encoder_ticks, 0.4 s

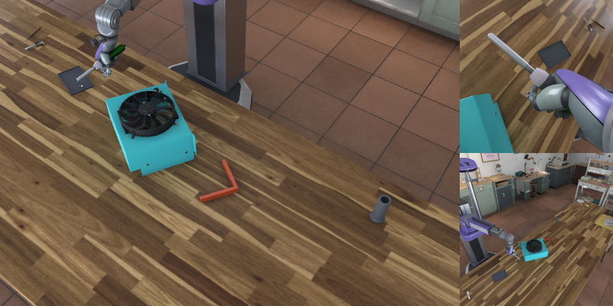R joints -15 88 95 -7 -83 104, 647 159 143, 9 52 -85, 9 -86 -51, 0, tips 35 64 102, 19 32 74, 5 29 74, -9 26 68, -20 28 64. Torso joints 650. Base. Camera 1497 1298 1344, -52 -37 -77, -59 81 0
1876,3049,95,1963,1105,3233,0,35,64,102,19,32,74,5,29,74,-9,26,68,-20,28,64,650,0,0,2048

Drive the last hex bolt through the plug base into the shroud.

1929,3024,86,2077,1131,3339,0,34,65,101,19,32,73,5,29,74,-9,26,68,-18,29,55,650,0,0,2048
